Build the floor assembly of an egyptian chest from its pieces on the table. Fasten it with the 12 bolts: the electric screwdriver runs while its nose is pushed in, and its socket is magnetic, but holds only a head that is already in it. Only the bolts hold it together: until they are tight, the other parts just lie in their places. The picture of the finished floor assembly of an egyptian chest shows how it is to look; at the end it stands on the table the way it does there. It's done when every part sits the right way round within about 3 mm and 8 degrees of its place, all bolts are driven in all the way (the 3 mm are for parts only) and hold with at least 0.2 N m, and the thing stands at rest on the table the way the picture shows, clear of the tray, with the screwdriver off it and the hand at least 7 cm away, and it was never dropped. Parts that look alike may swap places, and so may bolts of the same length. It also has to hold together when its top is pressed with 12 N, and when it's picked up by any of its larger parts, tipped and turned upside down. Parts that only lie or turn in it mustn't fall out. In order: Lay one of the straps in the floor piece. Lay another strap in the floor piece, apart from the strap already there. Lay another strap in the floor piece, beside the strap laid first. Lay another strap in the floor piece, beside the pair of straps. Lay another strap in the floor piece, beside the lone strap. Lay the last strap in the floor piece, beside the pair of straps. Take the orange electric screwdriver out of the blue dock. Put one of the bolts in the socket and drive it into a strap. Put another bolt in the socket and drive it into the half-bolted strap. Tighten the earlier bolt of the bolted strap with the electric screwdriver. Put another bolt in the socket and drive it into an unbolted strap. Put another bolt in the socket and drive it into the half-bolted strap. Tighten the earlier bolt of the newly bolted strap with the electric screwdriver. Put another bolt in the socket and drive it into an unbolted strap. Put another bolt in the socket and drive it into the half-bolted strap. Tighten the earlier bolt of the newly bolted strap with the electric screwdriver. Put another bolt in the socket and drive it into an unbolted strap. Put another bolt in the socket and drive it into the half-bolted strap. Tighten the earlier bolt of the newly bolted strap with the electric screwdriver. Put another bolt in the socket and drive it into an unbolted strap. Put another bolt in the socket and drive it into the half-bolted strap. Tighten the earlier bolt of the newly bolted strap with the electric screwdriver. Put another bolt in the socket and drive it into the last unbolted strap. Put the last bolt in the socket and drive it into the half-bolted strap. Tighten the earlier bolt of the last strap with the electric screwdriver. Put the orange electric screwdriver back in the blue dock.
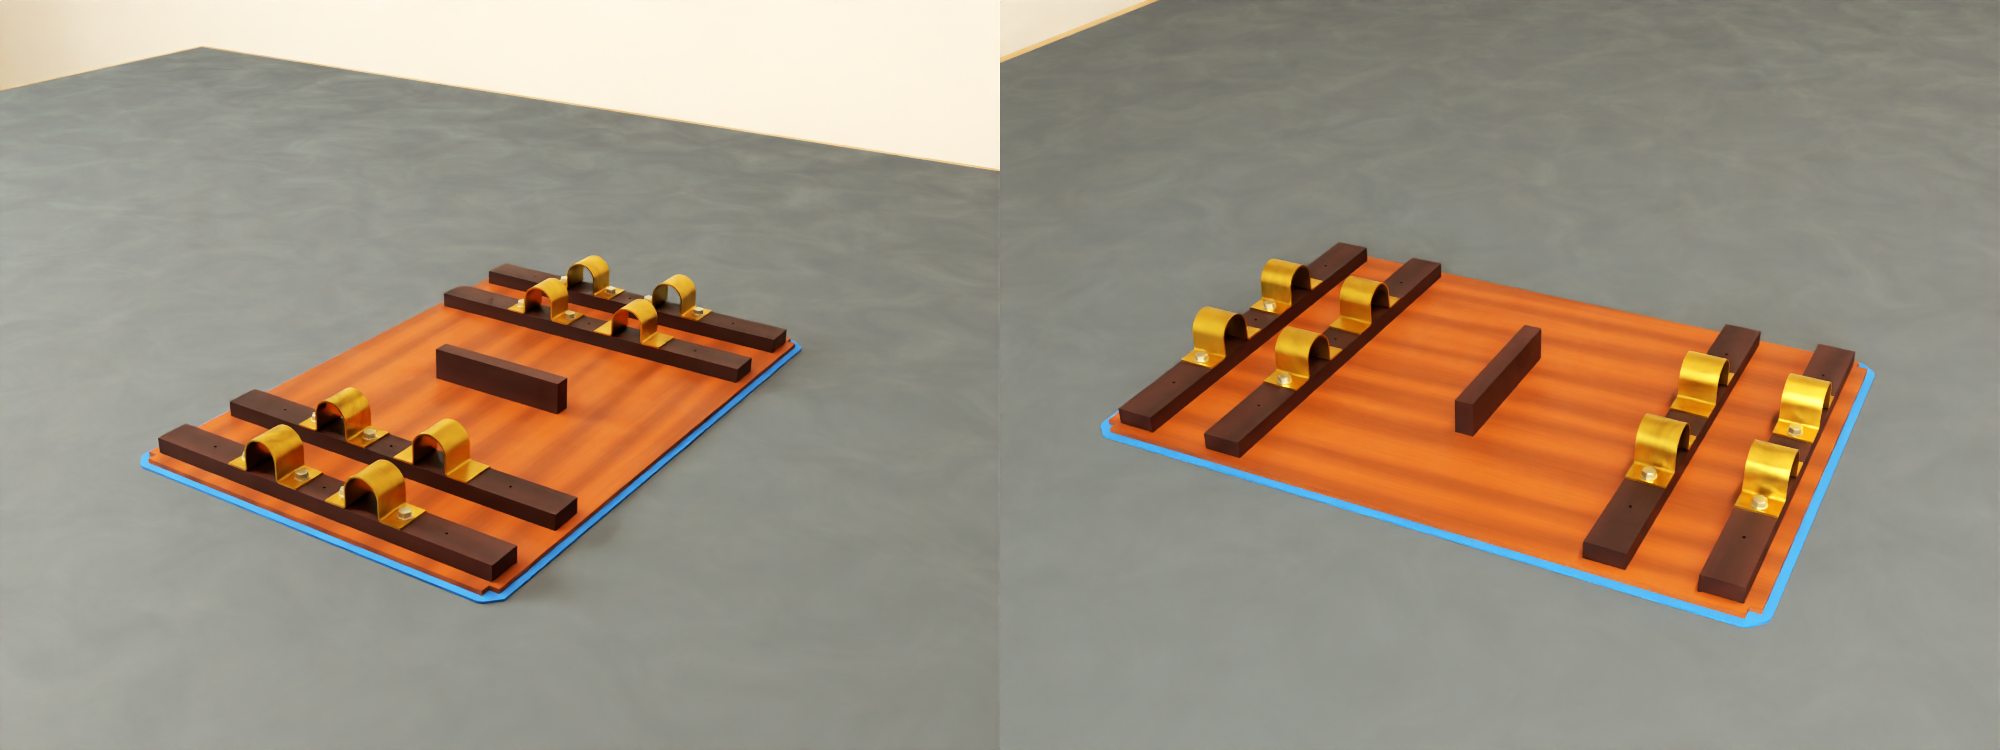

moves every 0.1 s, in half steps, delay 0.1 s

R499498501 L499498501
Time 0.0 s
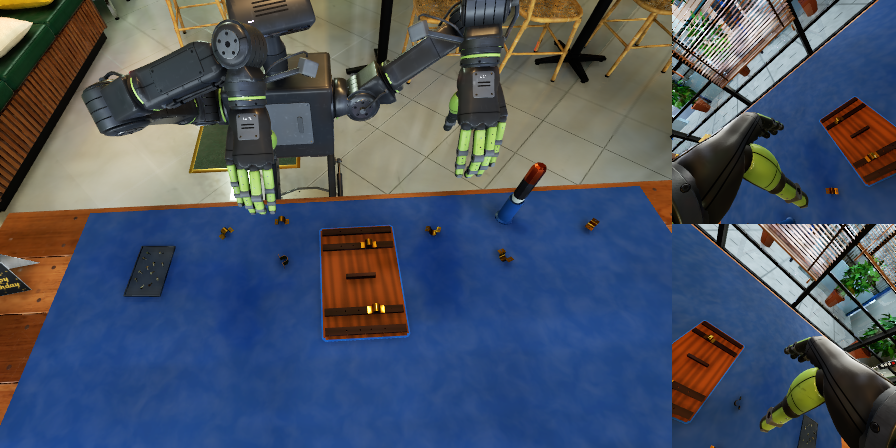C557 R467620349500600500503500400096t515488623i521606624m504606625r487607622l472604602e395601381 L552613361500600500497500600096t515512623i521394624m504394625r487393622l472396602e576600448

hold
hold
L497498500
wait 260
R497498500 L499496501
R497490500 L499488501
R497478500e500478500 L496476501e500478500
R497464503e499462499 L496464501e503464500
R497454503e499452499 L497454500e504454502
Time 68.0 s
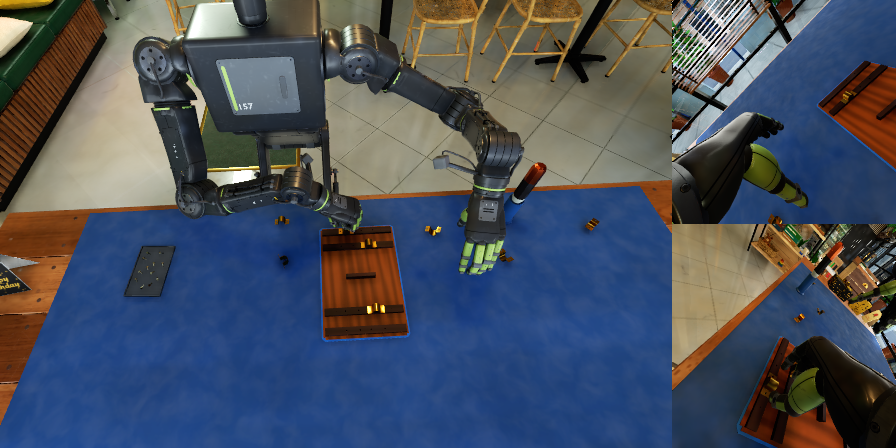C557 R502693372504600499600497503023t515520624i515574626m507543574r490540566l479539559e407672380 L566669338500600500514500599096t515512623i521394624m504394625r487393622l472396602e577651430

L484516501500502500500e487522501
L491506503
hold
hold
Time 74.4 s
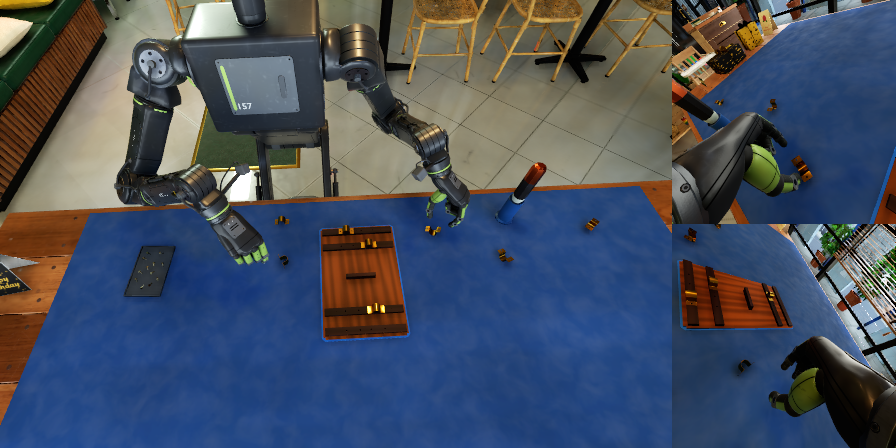C557 R441681342501600499568499426023t516520624i515574626m507543574r490540566l479539559e364668390 L567692373490597478410501544028t515486624i515430625m506456574r490460566l479461560e535678463

R409480457500536500500 L501518516499482501500t500495500i500505500
R409482457500538500500 L501512507t500495500i500505500
R411482455501538501500 L500506503500498500500t500495500i500505500
R409482454500538503500 Lt500496500i500505500
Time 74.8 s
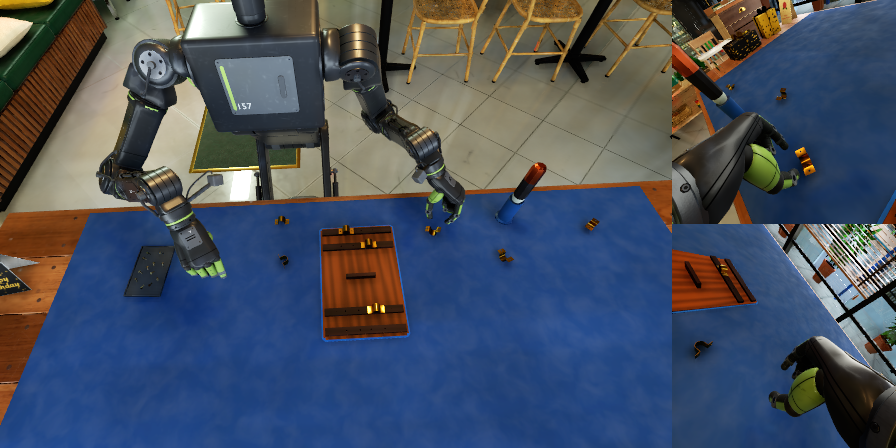C557 R424677334501600499547499412023t516520624i515574626m507543574r490540566l479539559e357665393 L568695375491597476407500536021t515481624i515435625m506456574r490460566l479461560e530679464

R415482457500534503500 L499500499t500495500i500505500
R425484464501530501500 Lt499496500i500505500
R444488473500522500500 L500500500t500495500i501505500
R464492482500514500500 Lt500495500i501505500
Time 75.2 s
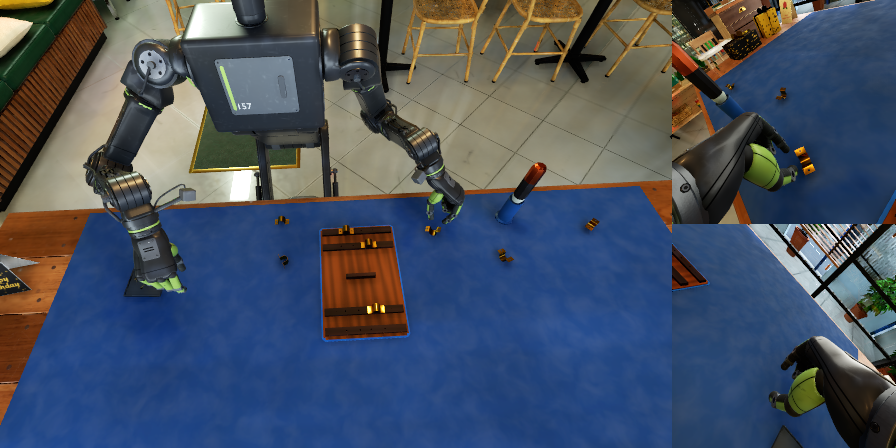C557 R406674325500600500525500403023t516520624i515574626m507543574r490540566l479539559e351661394 L567695375491597476407500536012t515476624i516441626m506456574r490460566l479461560e530679464

R482496492500508500500 Lt500495500i501505500
R493498496 Lt500495500i500505500
Lt500495500i500505500
Lt500495500
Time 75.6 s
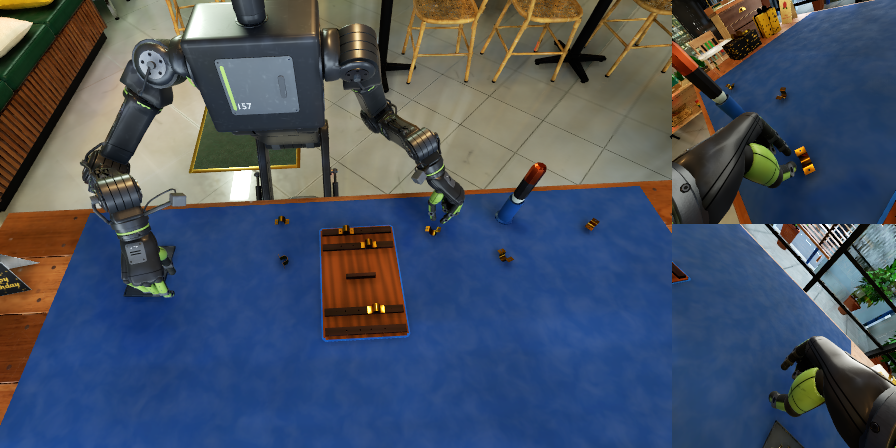C557 R403673323500600500520500402023t516520624i515574626m507543574r490540566l479539559e349660395 L568695375491597476407500536002t515469624i516447626m506456574r490460566l479461560e530679464

Lt500495500
Lt500495500
Lt500495500
Lt500495500
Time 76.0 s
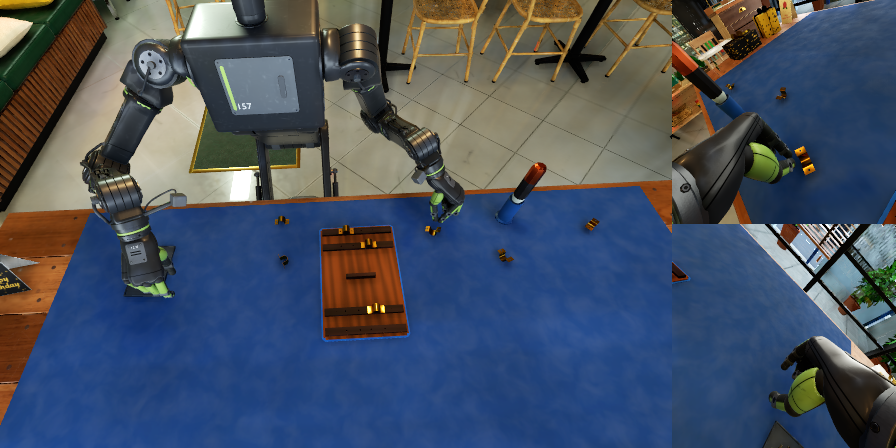C557 R403673323500600500520500402023t516520624i515574626m507543574r490540566l479539559e349660395 L568695375491597476407500536000t515464625i517451625m506456574r490460566l479461560e530679464

R500498500 Lt500494500
Lt500494499
Lt500493497i501505498m500500499
Lt502484494i503516494m500500497r500499498l500500498
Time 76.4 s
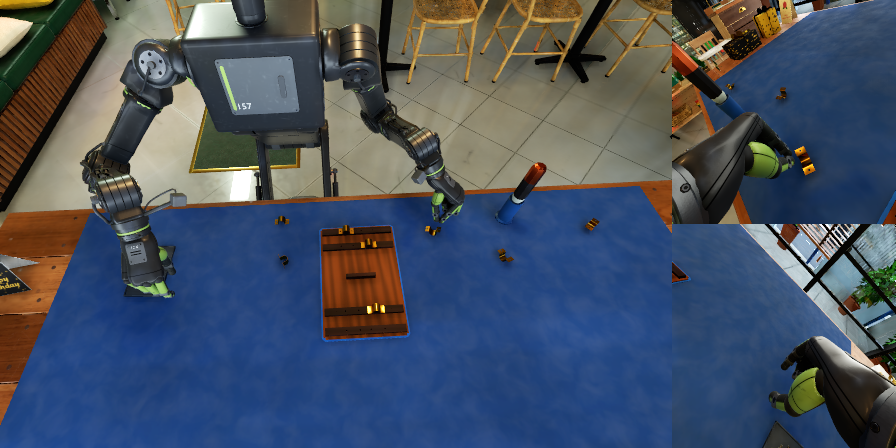C557 R403673323500600500520500402023t516520624i515574626m507543574r490540566l479539559e349660395 L568695375491597476407500536000t515461625i517449625m506456574r490460566l479461560e530679464

Lt502481492i503518492r500500497l501500497
Lt503474489i504522489m500500497r500500497
Lt503477491i504518491m500500497r500500497l501499497
L500502500t504475489i504522488m500500497r500500497
L500506500t504480492i503518492m500500497r500500497l500500498
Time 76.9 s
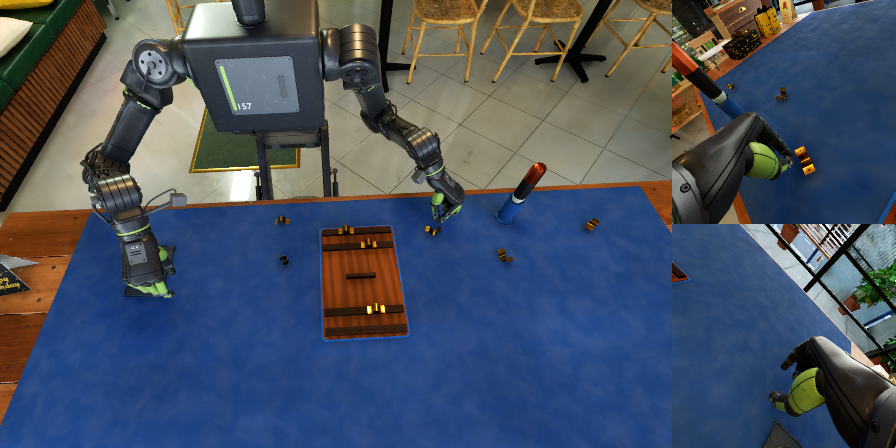C557 R403673323500600500520500402023t516520624i515574626m507543574r490540566l479539559e349660395 L568695375491597476407500536000t513460624i517452625m506456570r490460562l479460556e530679464

L500510503t503482493i503516493m500500497r500500497l500500498
L500514506t503486495i502512495m500500497l500499498
L500516503t502495499i500503499m500499498r500499499
L500514500500498500500t502493498i501505498m500499500r500498500l500499500
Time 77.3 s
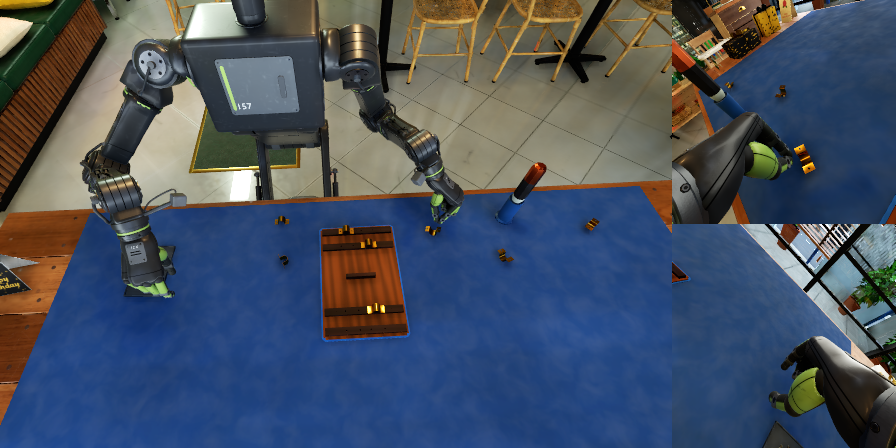C557 R403673323500600500520500402023t516520624i515574626m507543574r490540566l479539559e349660395 L568698376491597476407500536000t513460624i517451625m506456566r490460559l479460554e529679465

L499508496t502492497i501507497m500500499r500498499l500500499
L496502490t502492498i501507498l500500499
L495498489t502494498i501506498
L495496489i501506498l501500500
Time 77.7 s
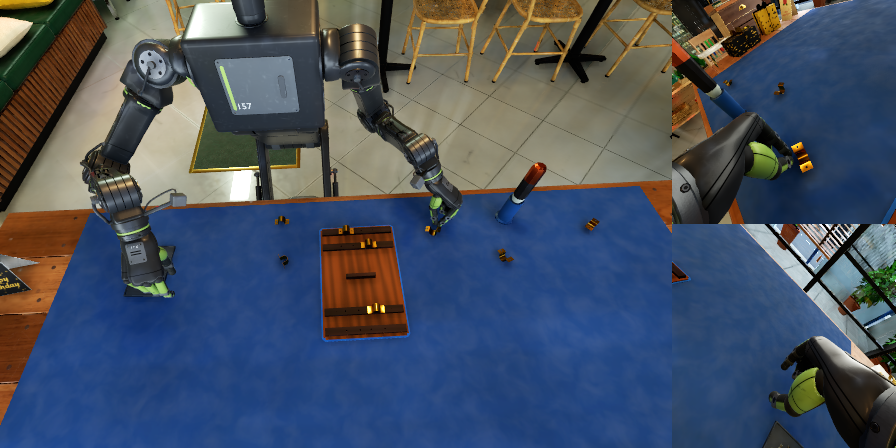C557 R403673323500600500520500402023t516520624i515574626m507543574r490540566l479539559e349660395 L567700375491597476406500535000t514460624i517450625m506456565r490458558l478459553e527680465

L495494489i501505498m500500501r500500501l501500501
L493492487t502495498
L493494487m500500502l500500501
L493494487t501495499r500501501
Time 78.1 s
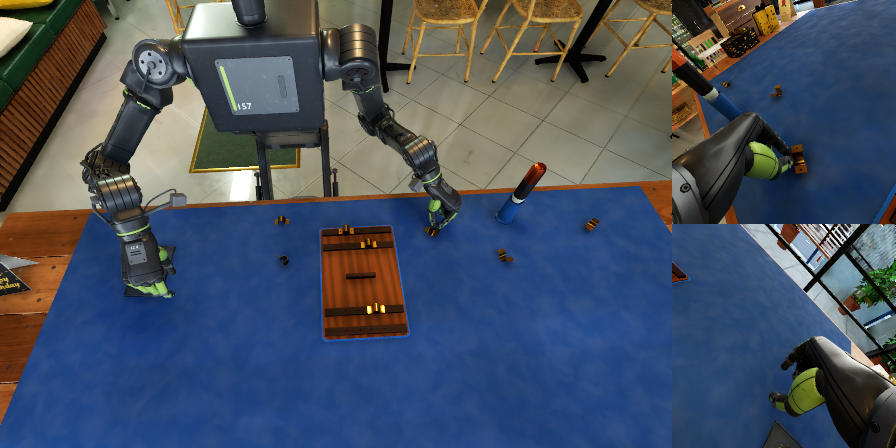C557 R403673323500600500520500402023t516520624i515574626m507543574r490540566l479539559e349660395 L566699372491597476406500535000t514460624i517450625m506456566r490458559l479459553e528681462

L493496487l500500501
L493498487m500500501
L495500486
L495500486
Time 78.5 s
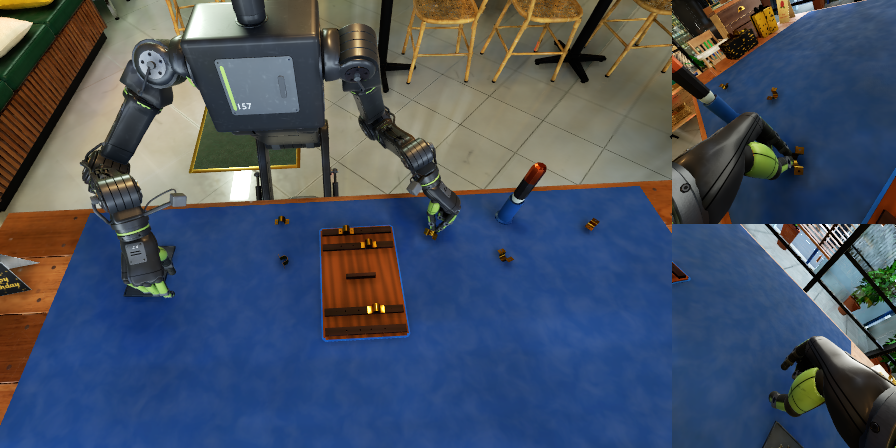C557 R403673323500600500520500402023t516520624i515574626m507543574r490540566l479539559e349660395 L564698369491597476406500535000t514460624i517450625m506456567r490459560l478459554e528682458

L496498487r500500501
L496494490i501504499
L494488494t502500499i500499500m500500502r500500502l500501501
L494482500t501510500i498489501m500500504r500501503l500500502
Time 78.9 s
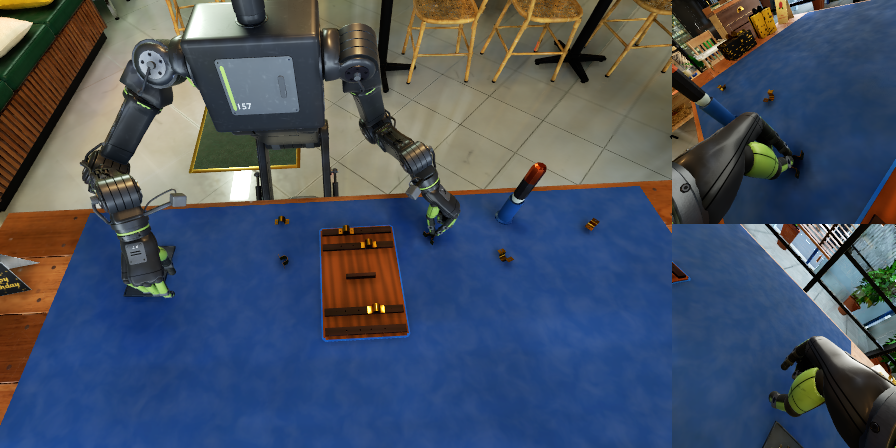C557 R403673323500600500520500402023t516520624i515574626m507543574r490540566l479539559e349660395 L563698367491597476406500535000t514460624i517449626m506456568r490459560l478459554e528683455

L496484501t501517500i498480500m500500506r500502504l500500503
L497490503t500516500i498481500l500500503
L497494503r500500502
L497496503r500499502l501501502
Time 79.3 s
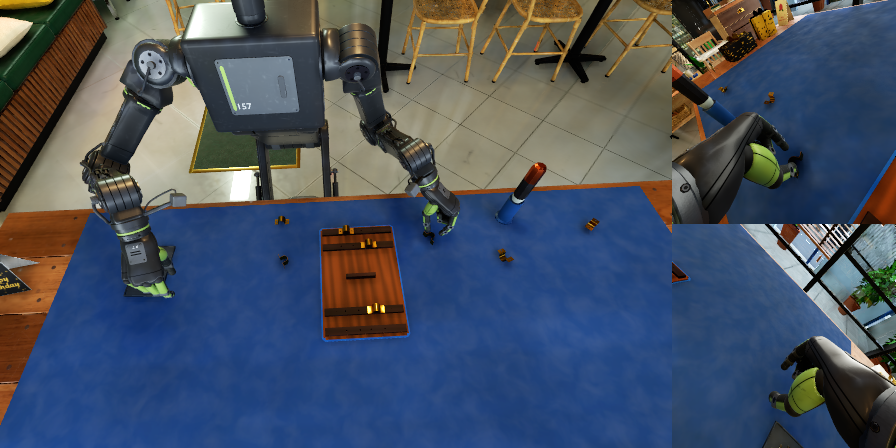C557 R403673323500600500520500402023t516520624i515574626m507543574r490540566l479539559e349660395 L562695367491597476406500535015t515474624i515432626m506456573r490461564l478460557e529683454

hold
hold
hold
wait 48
L500496500499504501500
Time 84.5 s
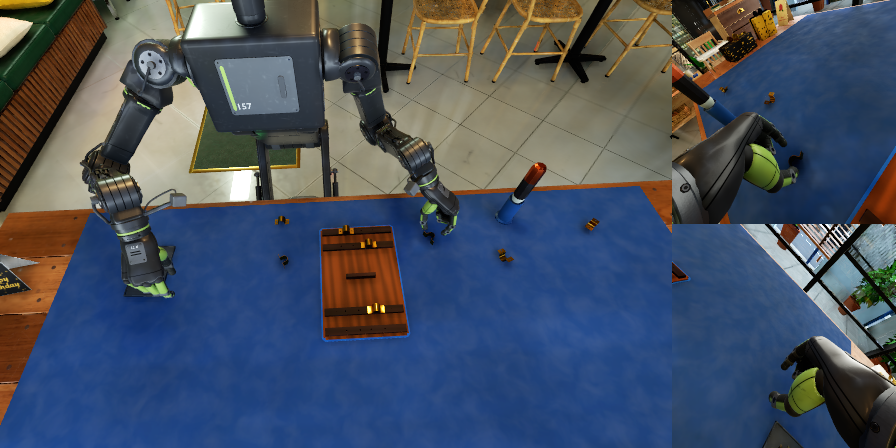C557 R403673323500600500520500402023t516520624i515574626m507543574r490540566l479539559e349660395 L562695367491597476406500535022t515479624i515428626m506456574r490460566l479461559e529683454

L501492501494508503500
L504488502489516505500
L506486503486526508500
L508488503481536512500
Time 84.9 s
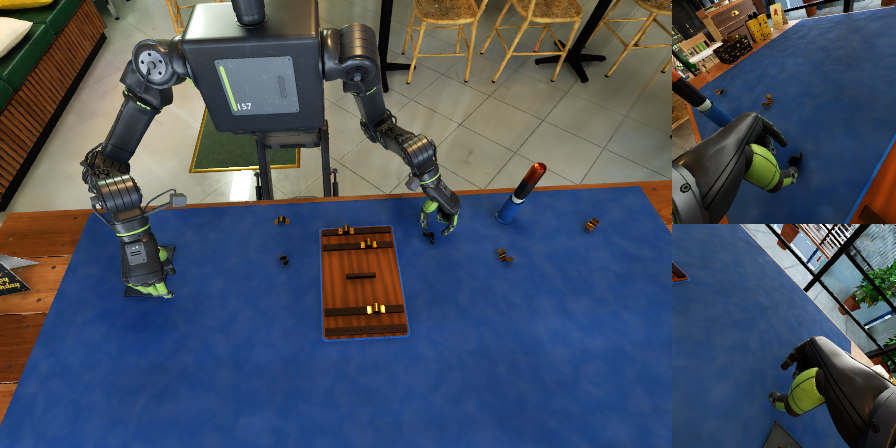C557 R403673323500600500520500402023t516520624i515574626m507543574r490540566l479539559e349660395 L562693367486595472410500544022t515479624i515428626m506456574r490460566l479461559e531681459

L510492502477544516500
L511498500475546521500
L513506499475546523500
L513512499478542524500
